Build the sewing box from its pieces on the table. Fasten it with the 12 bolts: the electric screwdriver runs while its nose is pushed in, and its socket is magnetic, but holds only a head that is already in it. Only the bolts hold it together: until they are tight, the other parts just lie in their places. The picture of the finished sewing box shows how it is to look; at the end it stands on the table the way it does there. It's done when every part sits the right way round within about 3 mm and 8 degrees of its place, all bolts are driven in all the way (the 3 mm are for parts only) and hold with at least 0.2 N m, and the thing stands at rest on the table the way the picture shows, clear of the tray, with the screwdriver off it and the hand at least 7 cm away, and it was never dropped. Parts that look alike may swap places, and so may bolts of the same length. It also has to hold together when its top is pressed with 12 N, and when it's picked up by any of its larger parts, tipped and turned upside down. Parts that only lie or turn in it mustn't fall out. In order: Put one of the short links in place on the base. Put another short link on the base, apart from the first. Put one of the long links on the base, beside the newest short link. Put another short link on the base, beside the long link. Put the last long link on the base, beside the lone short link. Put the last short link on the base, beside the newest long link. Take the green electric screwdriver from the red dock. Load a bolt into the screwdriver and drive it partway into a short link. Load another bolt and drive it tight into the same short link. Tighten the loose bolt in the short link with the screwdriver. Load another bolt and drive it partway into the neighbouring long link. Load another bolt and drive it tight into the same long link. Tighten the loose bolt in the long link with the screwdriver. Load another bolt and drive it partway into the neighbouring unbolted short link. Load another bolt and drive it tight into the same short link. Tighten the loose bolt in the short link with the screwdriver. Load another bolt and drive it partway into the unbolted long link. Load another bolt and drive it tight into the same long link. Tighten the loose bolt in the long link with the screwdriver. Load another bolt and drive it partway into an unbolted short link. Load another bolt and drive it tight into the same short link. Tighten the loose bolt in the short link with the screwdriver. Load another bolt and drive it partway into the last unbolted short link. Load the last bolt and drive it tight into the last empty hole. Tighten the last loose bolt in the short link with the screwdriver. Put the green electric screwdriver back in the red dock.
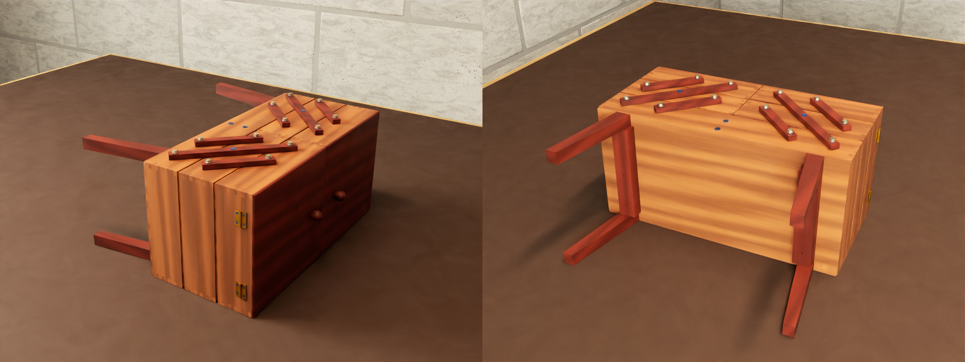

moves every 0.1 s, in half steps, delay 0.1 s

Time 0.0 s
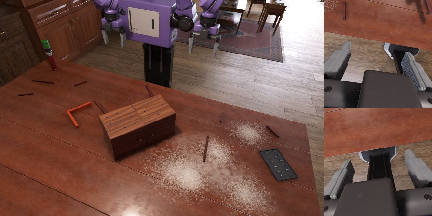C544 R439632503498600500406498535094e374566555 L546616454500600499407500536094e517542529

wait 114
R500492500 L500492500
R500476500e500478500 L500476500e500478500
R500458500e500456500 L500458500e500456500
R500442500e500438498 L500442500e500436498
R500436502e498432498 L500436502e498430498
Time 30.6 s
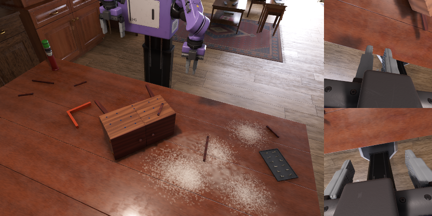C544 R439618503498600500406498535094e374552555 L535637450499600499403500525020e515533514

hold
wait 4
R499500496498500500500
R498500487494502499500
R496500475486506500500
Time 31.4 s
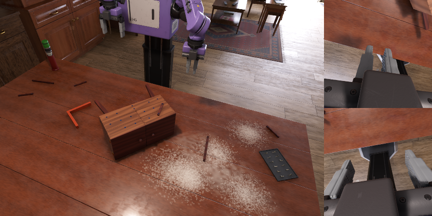C544 R439618503498600500406499535094e374552555 L536637450499600499403500525020e515533514

R495498459478510498500
R492496442468512496500
R491490425461514493500
R491484411453516490500e489502514
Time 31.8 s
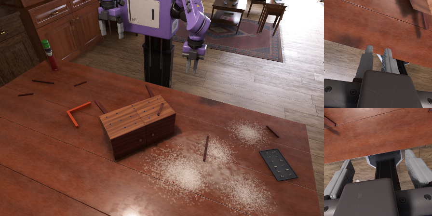C544 R438618494500599485408506540094e373553556 L536637450499600499403500525020e515533514

R493472401446518486500
R495460391438516483500
R499444388431514478500e484506522
R506430387428512471500e484506524
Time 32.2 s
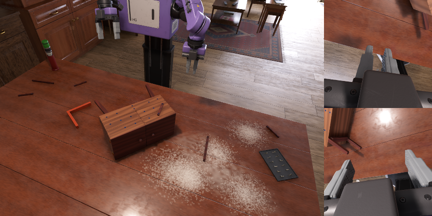C544 R437612478506589456414527543094e371553558 L536637450499600499403500525020e515533514

R514414395425506463500e483506527
R522400406426498457500e481508527
R533390425427488453500e479510529
R543384449432478449500e477512528
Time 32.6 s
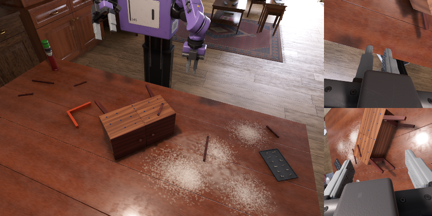C544 R440598462522563425424559527094e368554562 L536637450499600499403500525020e515533514

R557386477440468449500e476514530
R564392507450456451500e476516530
R566406532461446455500e478516531
R557424546475442459500
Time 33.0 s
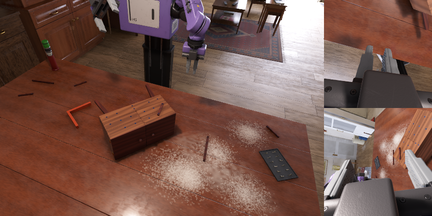C544 R449581461550529419442581493094e365556566 L536637450499600499403500525020e515533514

R541448554490442466500e485510526
R523476557506444475500e490508523
R505508562522446488500e492504521
R489542565536450500500e493504519
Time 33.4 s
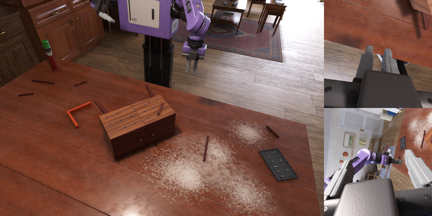C544 R454575469576518438461589477094e363557570 L536637450499600499403500525020e515534514

R470568568548458515500e493502519
R449590568556466526500e495502519
R427606566564476540500e497502518
R404616562567488548500e497502518
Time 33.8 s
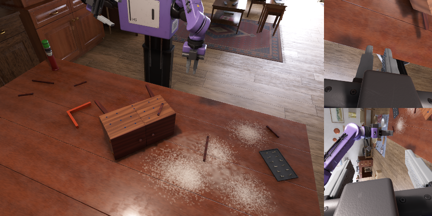C544 R448587480584540463455589493094e362558574 L536637450499600499403500525020e515533514

R382618559569500557500e497500516
R363614553567512560500e497500516
R348606544564522564500e498498512
R337590536558532565500e500498510
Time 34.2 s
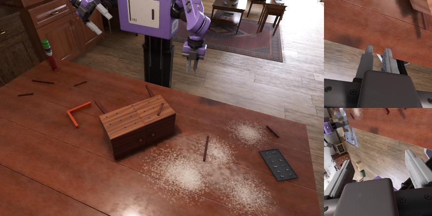C544 R428605488565573481431568524094e361559577 L536637450499600499403500525020e515534514

R334574530552540564500e501496508
R335558528544544563500e503494509
R343542525538546559500e503494507
R353530525531546554500e503494505
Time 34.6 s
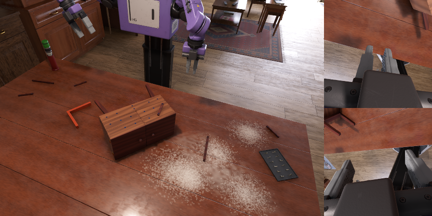C544 R405615492538592491422537550094e360559578 L536637450499600499403500525020e515533514

R366520523526542549500e503496505
R383510520521538544500e503496505
R402504517516532537500
R424500515511526530500e502496502
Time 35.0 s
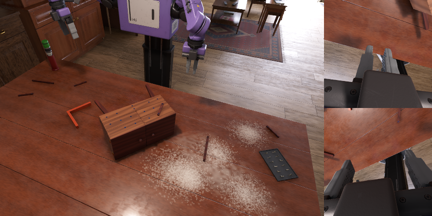C544 R383618495509600499431507572094e361558579 L536637450500600499403500525020e515534514

R445498511506520521500
R466500508503512515500
hold
R494500501501502504500
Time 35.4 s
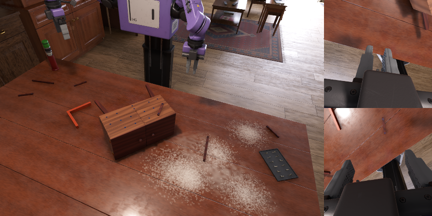C544 R375618497499600501437499578094e361558579 L536637450500600499403500525020e515533514

hold
R500498500
hold
hold
hold
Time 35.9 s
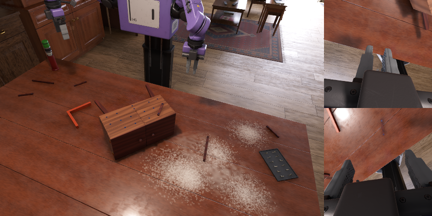C544 R375618497498600502438498578094e361557579 L536637450500600499403500525020e515533514

hold
R502508500
R502526502
R503550505e486522500
R503576509
R503598509500500500472
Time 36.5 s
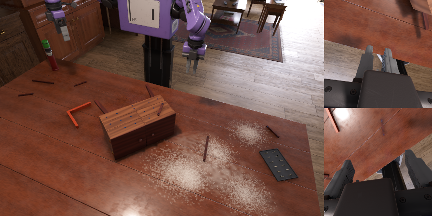C544 R375621497498600501438498578094e360558579 L536637450499600499403500525020e515533514

R504614511
R504624511e480544488
R506630511
R506632511
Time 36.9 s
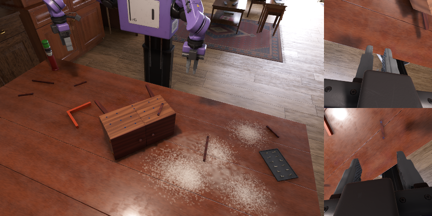C544 R376641499498600502438497578066e357566577 L536637450499600499403500525020e515534514

R506632511e484544475
R506632511
R506632511
R508628514e492544462
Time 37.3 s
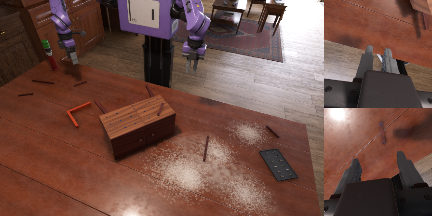C544 R377662500498600502438497578066e355572572 L536637450500600499403500525020e515534515

R506622513
R506610511
R505594509
R503574507e499532473
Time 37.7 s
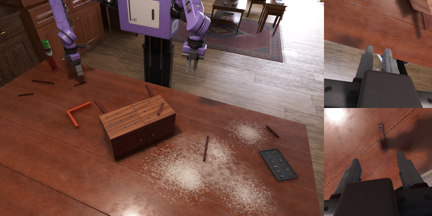C544 R378681502498600502437497578066e354579565 L536637450500600499403500525020e515534515

R501554504
R502536502
R502520500
hold
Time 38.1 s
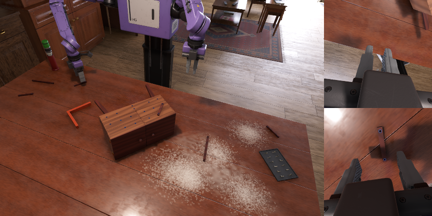C544 R378690503499600502437498578066e354582562 L536637450500600499403500525020e515533514

hold
hold
hold
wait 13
R496502501500500500460
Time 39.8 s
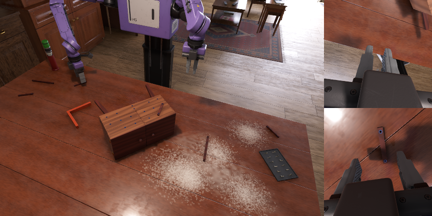C544 R378691503498600501437498578066e354582562 L536637450500600499403500525020e515533514

R489508504
R483518505
R479532506500502500500
R481540507
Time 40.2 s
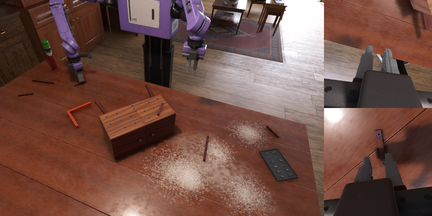C544 R377692503498600501438498578026e354583563 L536637450499600499403500525020e515533514

R487542504
R494536501
R498526500
R500518500e499514496
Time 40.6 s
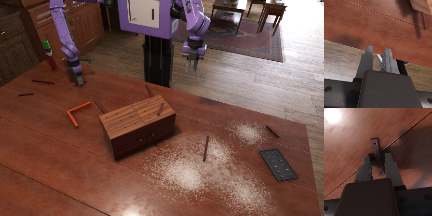C544 R375699504499600502438498579026e354586560 L536637450500600499403500525020e515533514

hold
hold
hold
hold
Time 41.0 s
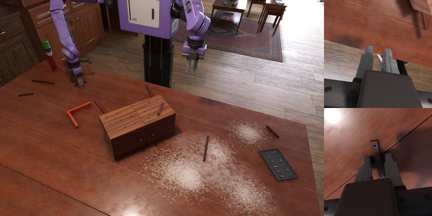C544 R375700504498600502438498578026e354587560 L536637450500600499403500525020e515533514

R500500500500500500474
hold
hold
hold
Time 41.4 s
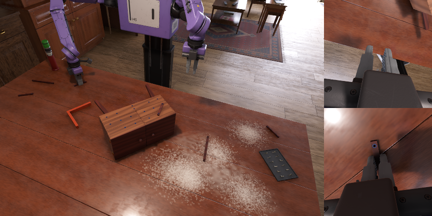C544 R374700504498600502438498578009e354587560 L536637450500600499403500525020e515533514

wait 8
R500488500
R500472502
R500448500
R500426500
R500404498e496462546
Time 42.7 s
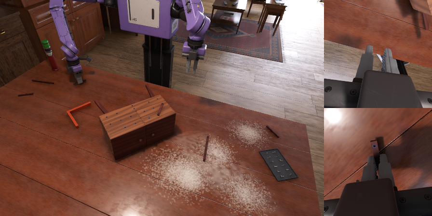C544 R374694504498600501438498579009e354584563 L536637450500600499403500525020e515533514

R500388500
R502380500
R502374500e501460553
R502374500
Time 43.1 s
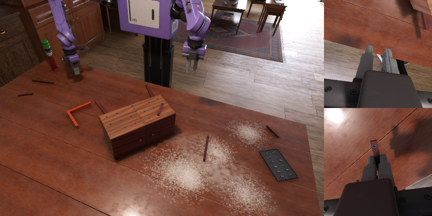C544 R374676504498600501438498579009e353577572 L536637450500600499403500525020e515534515

R500372500
R500378500e507466540
R500384500
R500398500
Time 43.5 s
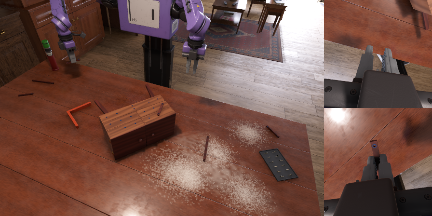C544 R374656504498600501438498579009e354572580 L536637450499600499403500525020e515534514

R500414502
R500432502
R500450500e505490509
R500468500
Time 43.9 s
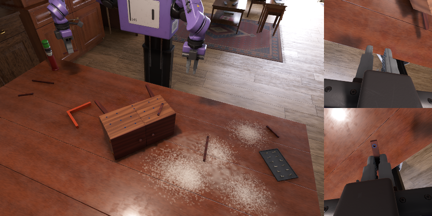C544 R374644504498600501438498579009e355568583 L536637450499600499403500525020e515534514

hold
hold
hold
hold
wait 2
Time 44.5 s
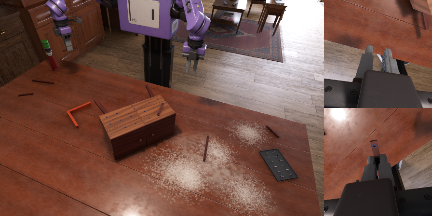C544 R374642504498600502438498579009e355568583 L536637450500600499403500525020e515534514

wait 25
R502500498 L504500503 B500500505
R508500487500496500500 L515500507500498500500 B500500518
R522500469500492500500 L536500514500492500500 B500500535
R539498450500486500500 L561500523500486500500 B500500551
R551498440500484500500 L576502532500484500500 B500500563
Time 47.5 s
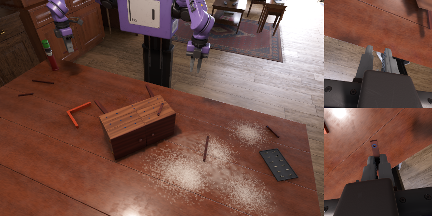C544 R379642498499600501433498575009e356567575 L543636453500600499402500519020e519533516

R557498443500484500500 L575502537500484500500 B500500571
R551498454500486500500 L562500539500486500500e515492505 B500500575
R538498470498490500500e519494461 L541498532500490500500 B500500573
R519500487 L519498520 B500500568
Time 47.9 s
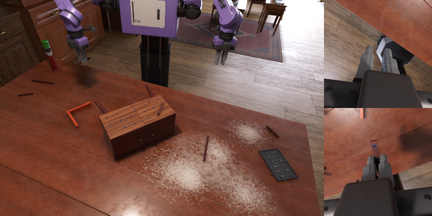C544 R406642471498600502416497554009e366563541 L576637474500600499400500492020e534532526

R498500502498500498500 L498500502500500500500 B500500558
R478500512500506500500 L481500482500504498500 B500500546
R457500523500510500500 L465498466500510498500 B500500530
R440500530500514500500 L452498449500514498500 B501500513
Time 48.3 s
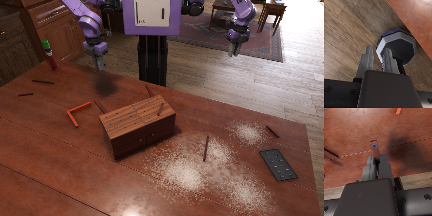C544 R428642459498600501407498537009e375563520 L594637492500600499404499473020e543531535

R429502536500516498500 L442498439500518500500 B508500500
R428502538500516498500e447530560 L440498437500518500500 B522500493
R440504532502514500500 L447500442502514500500 B538500489
R456506517504512503500 L460504448502510500500 B551499485
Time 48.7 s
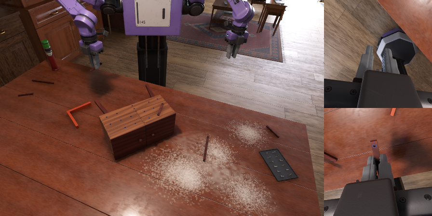C544 R418641460499600500410499544009e366567521 L587636480501600498402500481020e540533525

R470506509504508503500 L474508461502508500500 B558499482
R480502509502506500500 L482504475 B559499483
R488498510 B555499485
R497496508 L495496503 B546499487
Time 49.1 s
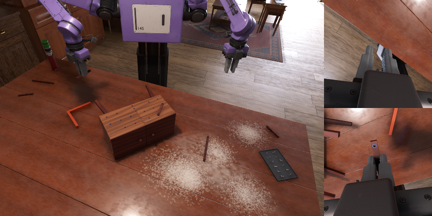C544 R410642443498600501414498551009e363569511 L580637450500600500401500489020e538534504

R504496503 L502496511 B533500491
R511498496500498502500 L512498514498498502500 B517500497
R517496495500496502500 L517498519498496502500
R516496499498494502500 L518496523
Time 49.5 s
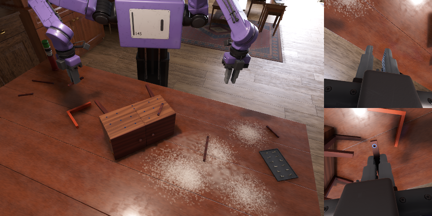C544 R406642431499600502416498554009e362569500 L576637432500600500400500492020e536534488

R512496500498496500500 L513496519500496500500
R505500495
hold
R501502494 L500502498
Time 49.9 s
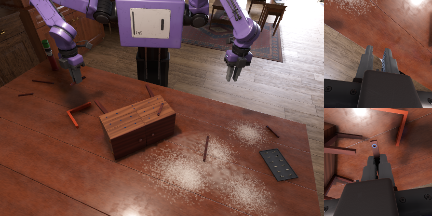C544 R409642431498600501415498552009e363567498 L579636436500600499400500490020e537533489

L502500502
hold
hold
hold
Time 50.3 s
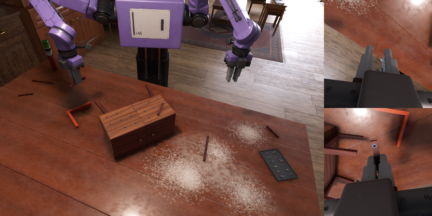C544 R409642430498600501415498552009e364567498 L579637436500600499401500490020e537533489

hold
hold
hold
hold
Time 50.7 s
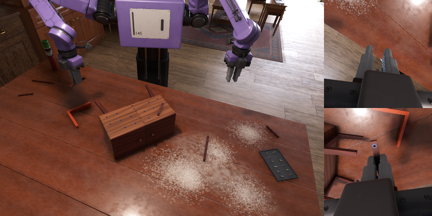C544 R409642430498600501415498552009e364567498 L579637435500600499401500490020e537533489

hold
hold
R502498498500498500500
R509492495500492500500
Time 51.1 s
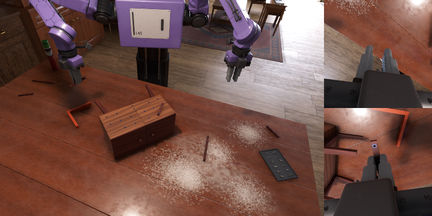C544 R409642430498600501415498552009e364567498 L579637436500600499401500490020e537533489

R518486491500482500500
R534490482500466500500
R548498472500450500500
R561508466500436500500
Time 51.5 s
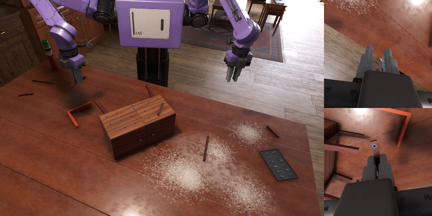C544 R412640428498600501410498542009e366565494 L579637436500600499401500490020e537533489

R569514463500428500500e535502437
R574516460498424498500
R576518461498422498500
R576520459498422498500
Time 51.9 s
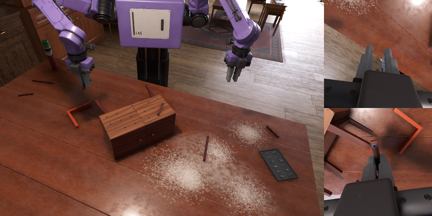C544 R423642423497600501400497505009e373565484 L579637436500600499401500490020e537533489

R576522459498420500500
R579524457498420500500e548524433
R579524457498420500500
R579524457498420498500
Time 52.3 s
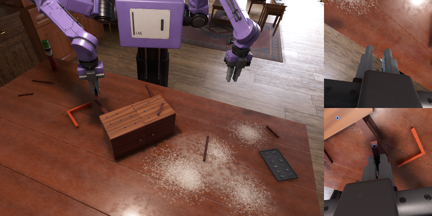C544 R436646416497600500407498462009e381568473 L579637436500600499401500490020e537533489

R576526459498420498500
R576528459498422498500e554538445
R576530461498422500500
R572530462498426500500
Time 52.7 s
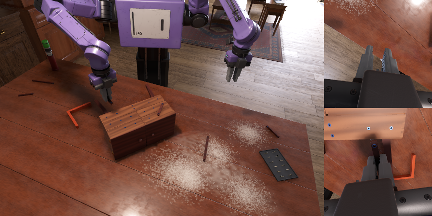C544 R448650410499600499432499427009e390573464 L579637436500600499401500490020e537533489

R565530465498432500500
R556530469498442500500e547540466
R545530475498452500500
R534528482498464500500
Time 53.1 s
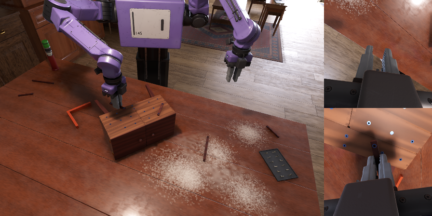C544 R459655405499600499463499407009e399579458 L579637436500600499401500490020e537534489

R520524487498476500500
R511516494500486500500
hold
R502502498500498500500
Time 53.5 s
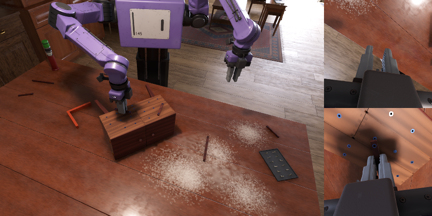C544 R463659403499600498476498403009e401582457 L579637436500600499401500490020e537534489

hold
R500500500
hold
hold
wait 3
